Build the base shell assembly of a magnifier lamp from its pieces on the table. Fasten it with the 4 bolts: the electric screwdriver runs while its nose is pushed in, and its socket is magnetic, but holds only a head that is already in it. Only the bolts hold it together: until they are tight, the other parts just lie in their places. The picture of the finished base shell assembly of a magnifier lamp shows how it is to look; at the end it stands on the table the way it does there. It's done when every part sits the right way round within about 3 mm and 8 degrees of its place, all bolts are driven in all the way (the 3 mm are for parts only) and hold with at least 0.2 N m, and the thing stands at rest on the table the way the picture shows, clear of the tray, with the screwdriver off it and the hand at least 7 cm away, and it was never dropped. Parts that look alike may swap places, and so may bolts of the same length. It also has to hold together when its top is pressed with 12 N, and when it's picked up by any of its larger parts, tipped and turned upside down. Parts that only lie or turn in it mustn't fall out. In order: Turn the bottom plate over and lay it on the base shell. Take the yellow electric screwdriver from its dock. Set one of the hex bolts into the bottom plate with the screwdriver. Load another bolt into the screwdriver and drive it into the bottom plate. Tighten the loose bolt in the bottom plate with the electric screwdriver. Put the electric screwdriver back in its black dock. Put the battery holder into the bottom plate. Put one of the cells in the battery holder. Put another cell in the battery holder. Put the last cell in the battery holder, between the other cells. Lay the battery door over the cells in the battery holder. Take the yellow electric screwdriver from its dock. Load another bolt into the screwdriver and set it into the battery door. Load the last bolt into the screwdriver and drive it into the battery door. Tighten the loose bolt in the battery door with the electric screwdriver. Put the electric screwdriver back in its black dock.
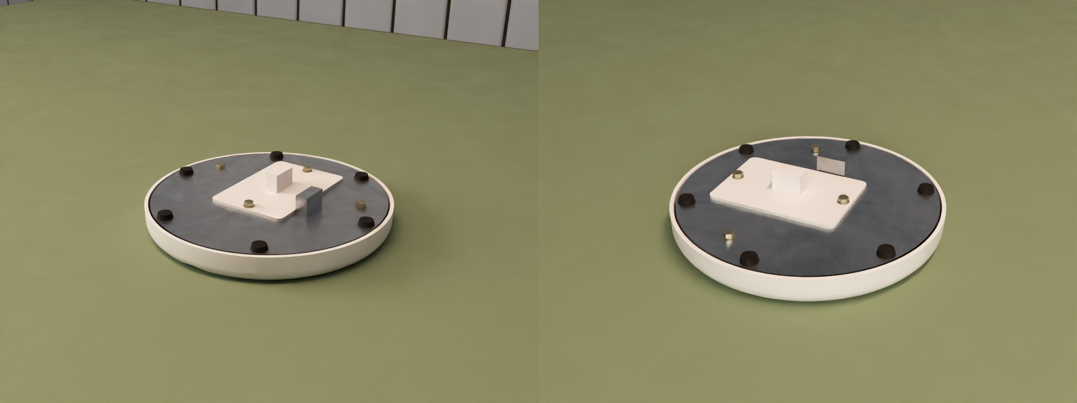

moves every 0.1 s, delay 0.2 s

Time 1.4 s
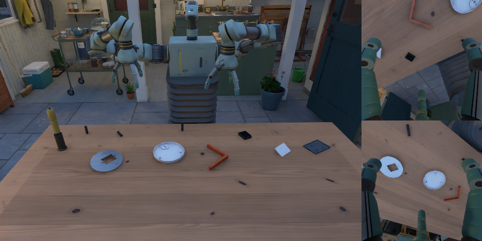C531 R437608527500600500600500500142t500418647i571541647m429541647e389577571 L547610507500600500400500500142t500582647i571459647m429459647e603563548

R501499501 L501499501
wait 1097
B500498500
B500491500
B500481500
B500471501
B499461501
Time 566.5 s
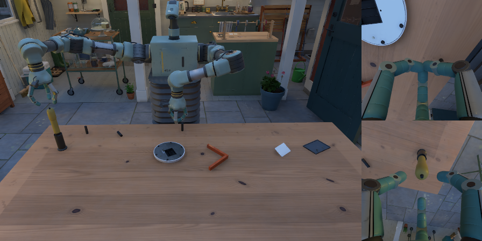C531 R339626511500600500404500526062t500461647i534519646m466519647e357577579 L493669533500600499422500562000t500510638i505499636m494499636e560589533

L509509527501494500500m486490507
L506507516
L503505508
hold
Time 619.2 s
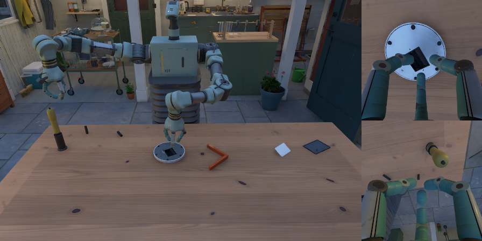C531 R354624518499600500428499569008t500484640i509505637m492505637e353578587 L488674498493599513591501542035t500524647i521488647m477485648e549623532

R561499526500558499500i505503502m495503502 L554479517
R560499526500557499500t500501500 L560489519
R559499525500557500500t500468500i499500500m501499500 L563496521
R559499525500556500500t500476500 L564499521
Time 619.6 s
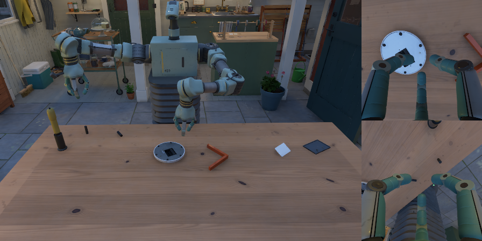C531 R372624525500600500476500597041t500471647i524514646m476514646e351582590 L500663501493599513591501542033t500524647i521488647m479487647e564616534

R556501524500554500500t500491499i497498500m503498500 L566499521
R552505523500549499500t500508499 L569498521
R545511520500542499500t500512499m502499500 L570497522
R536519515500533499500t500512500 L570498521
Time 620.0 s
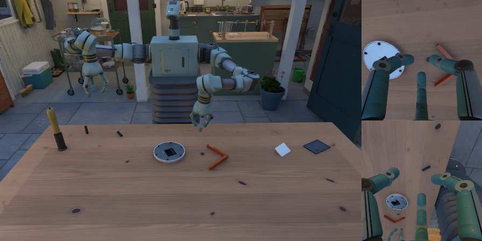C531 R394624534499600499547501588054t500449647i524514646m477513646e352583587 L523662508493599513591501542033t500524647i521488647m479487647e584616541

R526527510500523499500t500512500 L566499520
R516534506t500512500 L559500518
R508538504t500503499i498499499m502499499 L548500515
R503541504t500509497i486492494m514492494 L534500511
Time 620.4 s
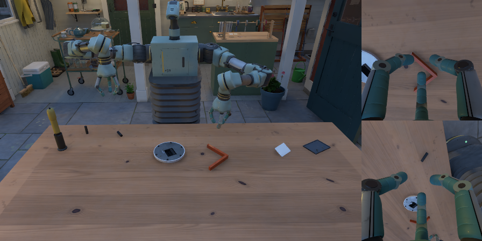C531 R407630539500600499579501562041t500465647i522512646m478512647e354587582 L547661515493599513591501542033t500524647i521488647m479487647e603615554

R501542503t500518492i474485485m526485485 L522499507
R502543503t500527487i467481476m532481476
R502543503t500496503i512507505m488507505
R503543502500500500500t500488507i516513509m484513509 L501499501
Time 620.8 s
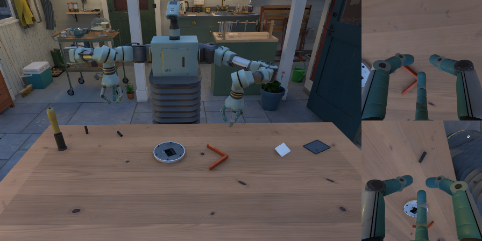C531 R410642540500600500581500558024t500474645i515508644m485508644e353594581 L559662519493599513591501542033t500524647i521488647m479487647e612613562

R503542502t500488507
R503541501
R503540501t500501500
R503540501t500501499
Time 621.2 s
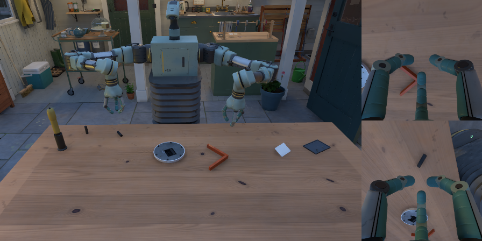C531 R411658541500600500581500558029t500476646i519511646m481510646e352600580 L561662519493599514591501542033t500524647i521488647m479487647e612613563

R502539501t500499500
R502535502t500499500e503514496
R502529502
R502521502
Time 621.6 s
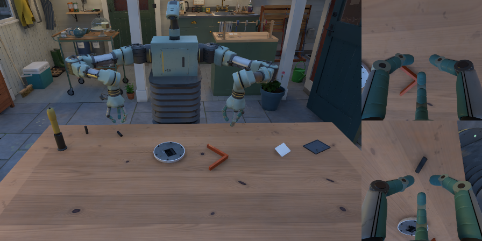C531 R412672540500600500581500558033t500476646i521512646m478512647e353607579 L561662519493599514591501542033t500524647i521488647m479487647e612613563

R502514502
R501506501
hold
hold
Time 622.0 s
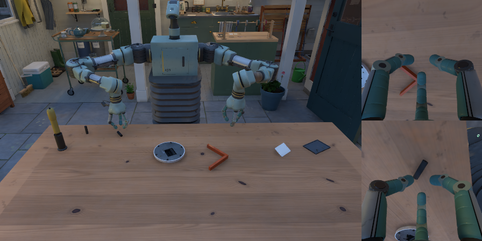C531 R412681541500600500581500558033t500475646i521513646m478512647e354610579 L561662519493599514591501542033t500524647i521488647m479487647e612613563

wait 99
R500501501
R500505500
R500512500
R500519500
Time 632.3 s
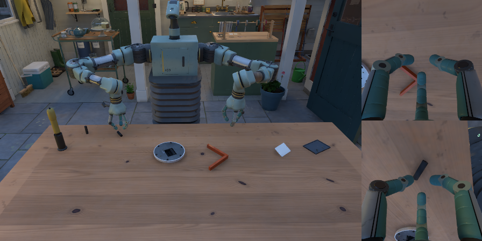C531 R412681541500600500581500558033t500475646i521513646m478512647e354610579 L561662519493599514591501542033t500524647i521488647m479487647e612613563

R500523500
R500522501
R501517501
R501511501
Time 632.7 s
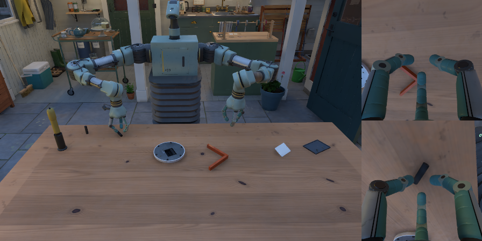C531 R412687540500600500581500558033t500475646i521513646m478512647e354613578 L561662519493599514591501542033t500524647i521488647m479487647e612613563

R500506501
hold
hold
hold
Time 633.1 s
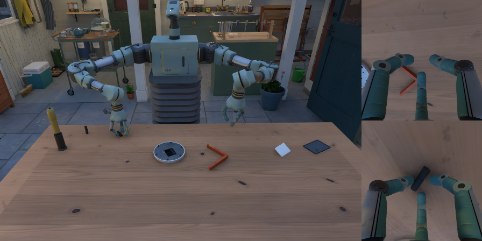C531 R412692541500600500581500558033t500475646i521513646m478512647e355615578 L561662519493599514591501542033t500524647i521488647m479487647e612613563

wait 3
Rt500503500i497498500m503499500
Rt500504500i496497500m504498500
Rt500504500m504498500
Rt500504500i496497500m504497500
Rt500504500i496498500m504498500
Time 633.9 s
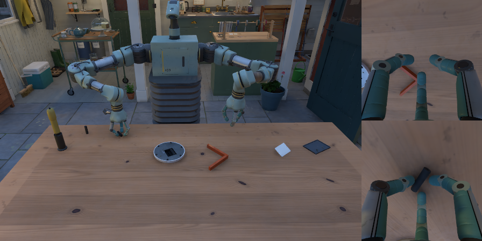C531 R412692540500600500581500558029t500478646i519511647m480511647e355616578 L561662519493599514591501542033t500524647i521488647m479487647e612613563

Rt500504500i496498500m504498500
Rt500502500i495498500m505498500
Rt500499500i495497500m505497500
Ri495497500m505497500
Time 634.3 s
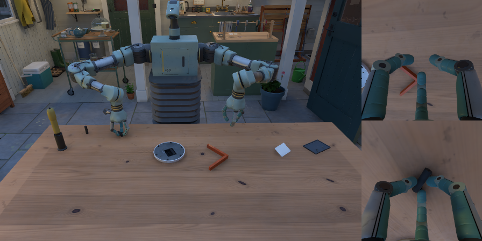C531 R412692540500600500581500558020t500482647i515509647m485509647e355616578 L561662519493599514591501542033t500524647i521488647m479487647e612613563

Ri495496500m505496500
Ri494496499m505496499
Ri494496499m506496499
Ri494496499m506496499
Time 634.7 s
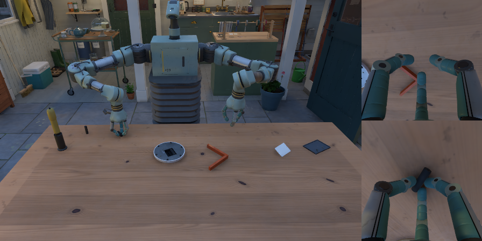C531 R412692540500600500581500558014t500480647i511507648m489507648e355615578 L561662519493599514591501542033t500524647i521488647m479487647e612613563

Rt500504498i496497497m504497497
Rt500508497i493495494m507495494
Rt500509497i492494494m508494494
hold
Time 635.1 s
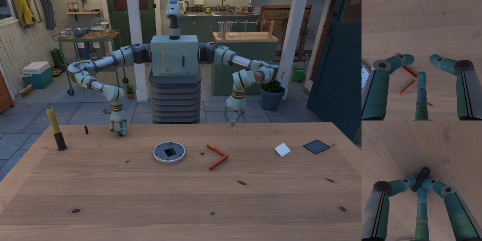C531 R412692541500600500581500558009t500479647i507505648m493505648e355615578 L561662519493599514591501542033t500524647i521488647m479487647e612613563

hold
hold
hold
hold
R500497501
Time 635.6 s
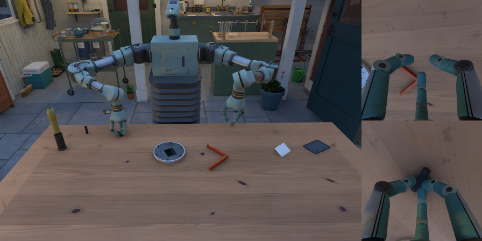C531 R412692540500600500581500558008t500480647i506505646m494505646e355616578 L561662519493599514591501542033t500524647i521488647m479487647e612613563

R500494501
R500488501
R500483500
R500482501
R500485501
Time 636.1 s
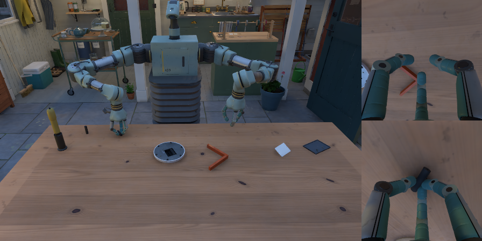C531 R412690540500600500581500558008t500480647i506505646m494505646e355615578 L561662519493599514591501542033t500524647i521488647m479487647e612613563

R500490502
hold
hold
hold
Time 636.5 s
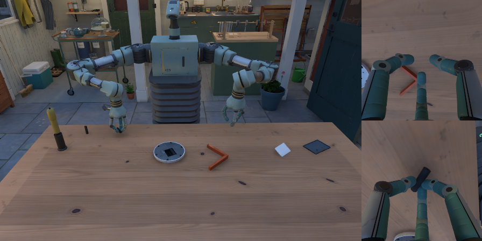C531 R412686540500600500581500558008t500480647i506505646m494505646e354613578 L561662519493599514591501542033t500524647i521488647m479487647e612613563

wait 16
R500497501
R501494500
R504488498500501500500
R510483495
R519481488500502500500e513492476
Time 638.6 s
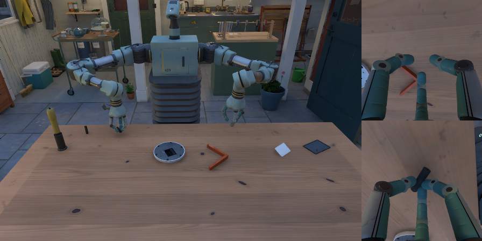C531 R412685540500600500581500558008t500480647i506505646m494505646e354612579 L561662519493599514591501542033t500524647i521488647m479487647e612613563

R530482481501502501500
R542486473502503501500
R552490466504504502500
R558494462504504502500
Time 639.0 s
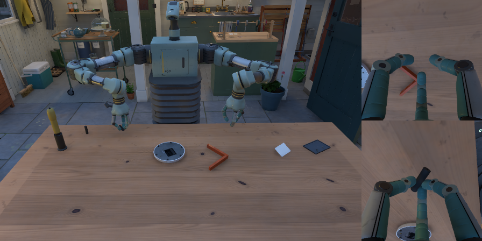C531 R419680536500600501582500557008t500480647i506505646m494505646e357610573 L561662520493599514591501542033t500524647i521488647m479487647e612614563

R560497460505504503500
R560497460505504503500
R559498459505505503500
R559498459505505503500
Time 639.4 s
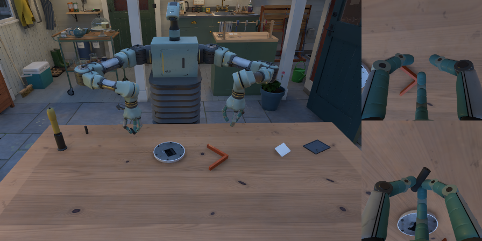C531 R437678523497600506585499553008t500480647i506505646m494505646e374610553 L561662519493599514591501542033t500524647i521488647m479487647e612614563

R559498459505505503500
R559498459505504503500
R559500459505504503500
R556504462504504503500
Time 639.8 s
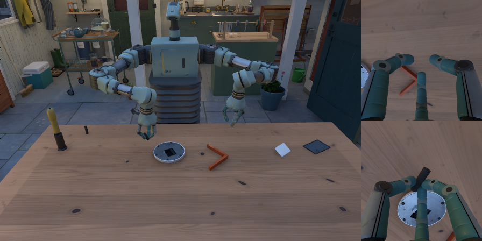C531 R457678509494599513588499548008t500480647i506505646m494505646e397610538 L561662519493599514591501542033t500524647i521488647m479487647e612614563

R550508467503503503500
R539513474502503502500
R528517481
R517516487500501500500
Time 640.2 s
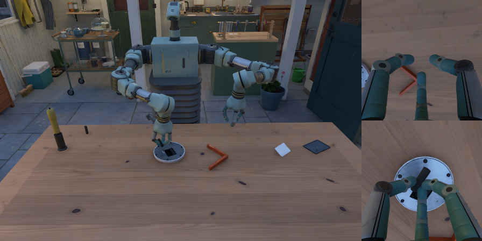C531 R476679497491598519590500544008t500480647i506505646m494505646e424610531 L562662519493599514591501542033t500524647i521488647m479487647e612614563

R509513493
R504507497
hold
hold
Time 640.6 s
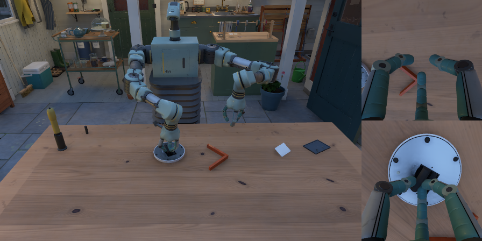C531 R482685492491597520590500543008t500480647i506505646m494505646e439614531 L562662519493599514591501542033t500524647i521488647m479487647e612614563

hold
hold
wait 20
R499502501501500501500
R499505501502500501500
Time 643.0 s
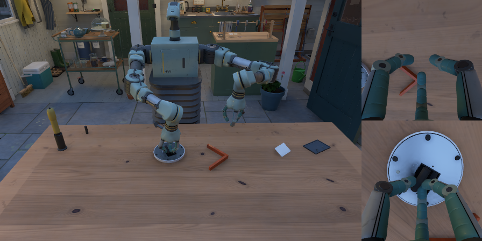C531 R483685492491598520590500543008t500480647i506505646m494505646e440614531 L562662519493599514591501542033t500524647i521488647m479487647e612614563

R499507501503500501500
R500506500502500501500
R500504500
R500502499
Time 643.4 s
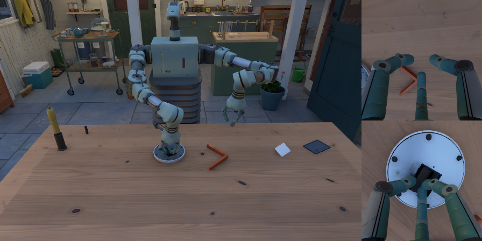C531 R483687492490597522590500543008t500480647i506505646m494505646e443615531 L562662519493599514591501542033t500524647i521488647m479487647e612614563

R499501500498500499500
R498501501496500498500
R498501502495500497500
R498501502495500498500
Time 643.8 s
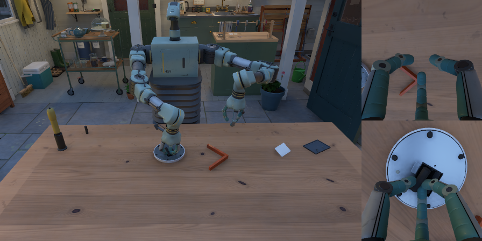C531 R483688491489597522590500543007t500480647i506505646m494505646e445616532 L562662519493599513591501542033t500524647i521488647m479487647e612614563

hold
R499501502498500499500
hold
hold
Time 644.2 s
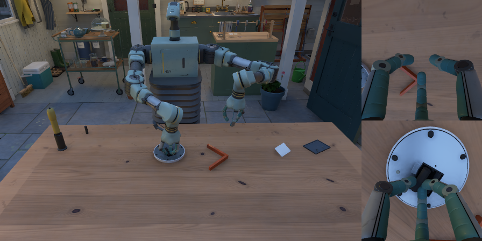C531 R483688491491598517590501543007t500481647i506505646m494505646e440616531 L561662519493599513591501542033t500524647i521488647m479487647e612614563

hold
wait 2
Rt500506497i494496496m505496496
Rt500502498i502500498m497500498
Rt500497499i511505500m489505500
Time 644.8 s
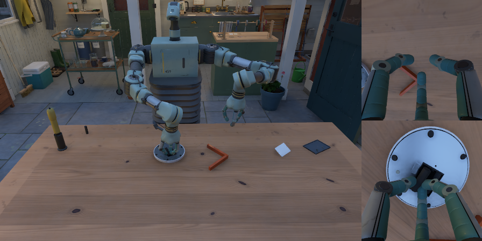C531 R483688491491598517590501543007t500481647i506505646m494505646e439616531 L562662519493599513591501542033t500524647i521488647m479487647e612614563

Rt500496500i514507501m486507501
Rt500495501i515507502m486507502
Ri508504500m492504501
Rt500496501i503501500m492504502
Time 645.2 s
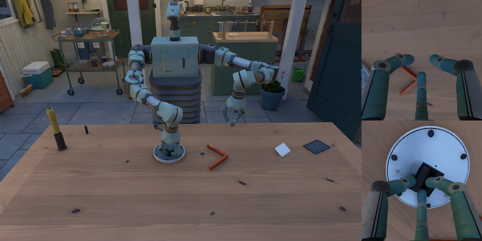C531 R483688491492598517590500543022t500479645i516510646m485509645e439616531 L562662519493599514591501542033t500524647i521488647m479487647e612614563

R498500501t500496501m492504502
Rt500497501
Rm491504503
hold
Rm491503504
Rt500499501m490503504
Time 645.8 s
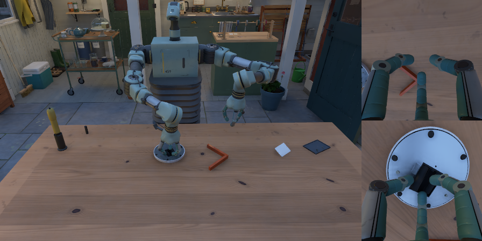C531 R483688491492598517590500543031t500475646i521512647m482511645e439616531 L562662519493599513591501542033t500524647i521488647m479487647e612614563

Rm490504504
Rm489504504
Rt500501500m488504504
hold
Rm487504504
hold
Rm486504504
hold
Rm485504505
Rt500501499
Rm484505505
hold
hold
Rm483505504
hold
Rm482505504
hold
Rm481506504
hold
hold
Rm480506505
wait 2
Rm480506505
Rm479506504
R500502500
hold
Rm479507505
Rm479507505
Rm478507505
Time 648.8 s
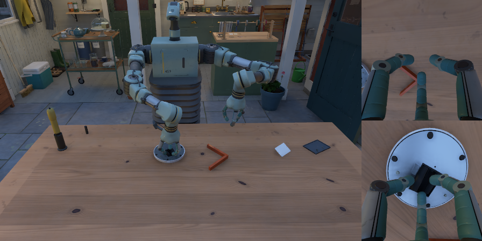C531 R483688492492598517590500543031t500476646i521512647m480511646e439616531 L562662520493599513591501542033t500524647i521488647m479487647e612614563

hold
hold
hold
Rm478508505
hold
Rm477508505
hold
hold
hold
hold
hold
hold
Rm476508504
hold
hold
Rm476509505
hold
hold
hold
hold
hold
hold
Rm475509504
hold
hold
hold
Rm475509505
hold
hold
hold
hold
hold
hold
hold
hold
Rm474510504
hold
hold
hold
hold
hold
hold
hold
hold
hold
hold
hold
hold
hold
hold
hold
Rm474510505
hold
hold
hold
hold
Rm473510504
hold
hold
hold
hold
hold
hold
hold
hold
hold
hold
hold
hold
hold
hold
hold
hold
hold
Rm474510504
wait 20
Rm475510504
R500502500
R500500500
R500496500
R500489500
R500483501m481507503
R499478501m490504502
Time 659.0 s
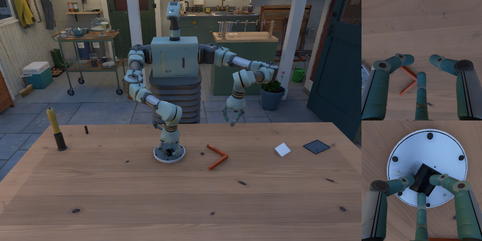C531 R482687492492598517590500543033t500476646i521512647m477513647e439615531 L561662519493599513591501542033t500524647i521488647m479487647e612614563

R499476502m511496499
R499479503m520492496
R499485503m520492496
hold
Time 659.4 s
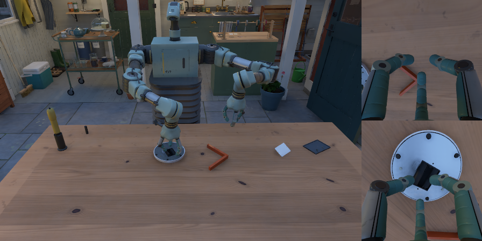C531 R483682491492598517590500543048t500476646i521512647m456521651e438611531 L562662519493599514591501542033t500524647i521488647m479487647e612614563

R499496501
Rm503499499
hold
hold
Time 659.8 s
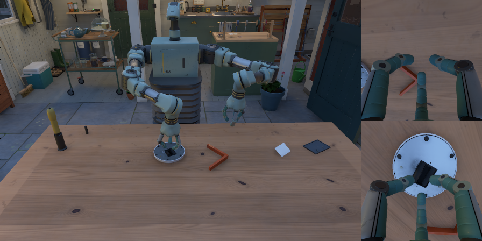C531 R483678491492598517590500543033t500476646i521512647m478512647e437609530 L562662519493599513591501542033t500524647i521488647m479487647e612614563

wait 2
Rt500495502i504502502m496502502
Rt500479506i517510505m482510505
Rt500463505i535520504m465521504
Rt500449499i543525499m457525499
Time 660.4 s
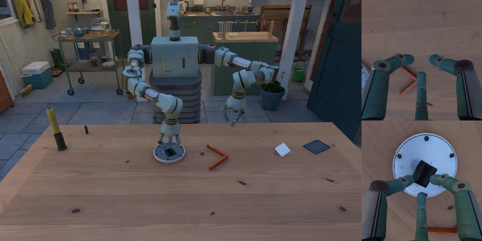C531 R483678491492598517590500543037t500474647i523513648m477513648e437609530 L562662519493599514591501542033t500524647i521488647m479487647e612614563

Rt500464495i534520495m466520495
Rt500477494
hold
hold
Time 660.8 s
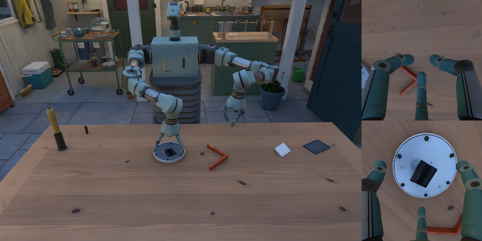C531 R483678491492598517590500543138t500422648i567539649m433538649e437609530 L562662519493599514591501542033t500524647i521488647m479487647e612614563

Rt500499500
Rt500501500
hold
Rt500504500i498499500m502499500
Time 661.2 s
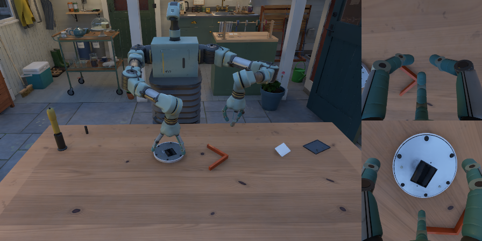C531 R483678491492598517590500543142t500417647i571541647m429541647e437609530 L562662519493599514591501542033t500524647i521488647m479487647e612614563

R499499501500501500500t500508503i490494504m510494504
R499500501499503500500t500517505i478487506m522487506
R498500500497506500500t500528504i464479504m536479504
R498501500496509500500t500528502i463478500m537479500
R498502498494513499500t500523499i469482495m531482495
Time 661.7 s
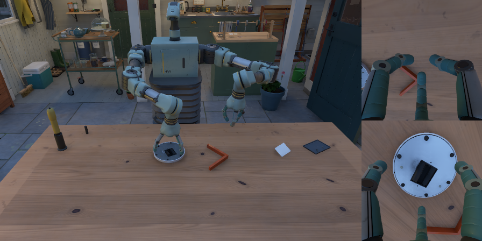C531 R483678491492598517591500542128t500426649i562536650m438536650e437609530 L562662519493599514591501542033t500524647i521488647m479487647e612614563

R498504497494516499500t500516496i481489493m519489493
R498504496493519499500t500525489i480489485m520488485
R498504497493520499500t500522489i486492487
R499504497492519498500t500523489i484491485m516491485
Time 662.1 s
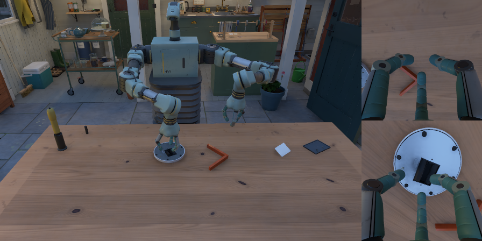C531 R483679490495599512596502527041t500460649i520511647m480511647e434611530 L562662519493599514591501542033t500524647i521488647m479487647e612614563

R499504497493518498500t500494498i511506494m490506494
R498503497494516498500t500495494
R499503498495514498500t500491499i510506500m490507500
R499501498496511498500t500495501i497499497m503499497
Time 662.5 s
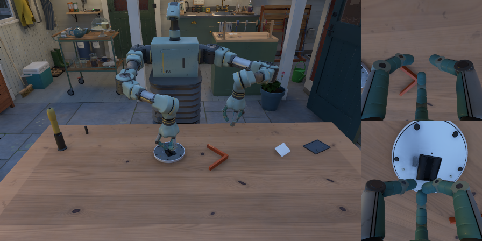C531 R483681488498600504600502505016t500477639i512506632m489506632e430613531 L562662519493599514591501542033t500524647i521488647m479487647e612614563

R499501499497508499500t500501502i485492490m515492490
Rt500514494i478488482m521487482
Rt500501497i506503503m493503503
Rt500501495
